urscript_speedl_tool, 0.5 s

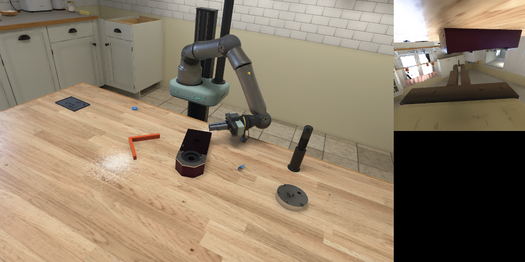R 106 530 884, -97 11 -21, 22 4 -98, 6. Base. Camera 617, 4 53 85, 100 -8 0

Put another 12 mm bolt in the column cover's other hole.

speedl(in_tool([0.023, 0.005, -0.003, 0.00, 0.00, 0.00]), a=5)
rq_move(255)
set_base([0.000, 0.000, 0.000])
